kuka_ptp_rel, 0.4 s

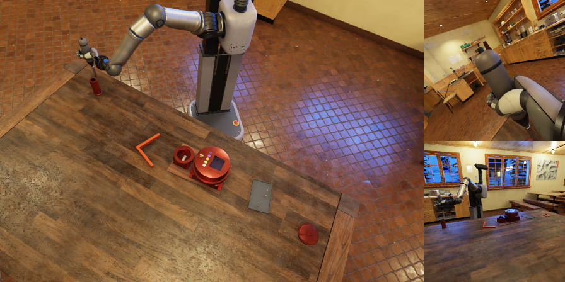R joints 150 53 -58 80 79 66 44, 87 -760 260, -18 -97 -18, -98 18 -1, 0, tips 14 39 101, 17 46 104, 3 45 103, -10 45 102. Torso joints 750. Base. Camera 1157 -460 1168, -49 20 -85, 22 97 10

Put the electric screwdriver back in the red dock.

PTP_REL {A1 -1.53, A2 3.12, A3 1.27, A4 -4.32, A5 -0.56, A6 -0.36, A7 -0.61}
